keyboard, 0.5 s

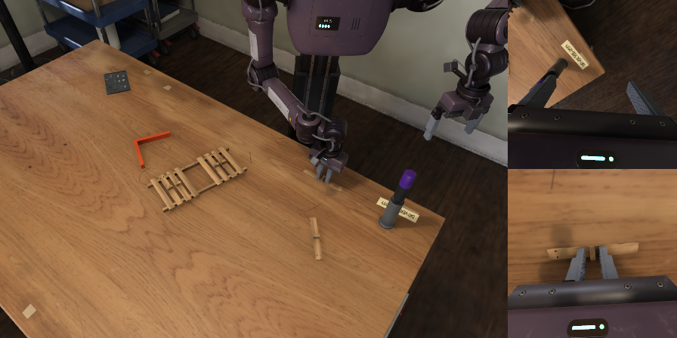R 238 946 808, -1 100 0, -82 -1 58, 21. L 518 671 732, -1 100 0, 98 1 21, 110. Base. Camera 964, 1 75 66, 100 -1 0

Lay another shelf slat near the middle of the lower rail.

R> f1 x21
